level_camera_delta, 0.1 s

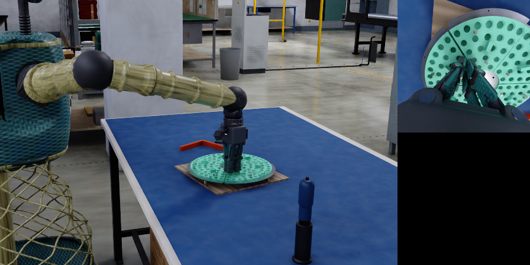R 115 594 1663, 0 100 0, -48 0 88, 6. Base. Camera 646, 0 27 96, 100 0 0

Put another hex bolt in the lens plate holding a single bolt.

R499502500500500500494 B500500500
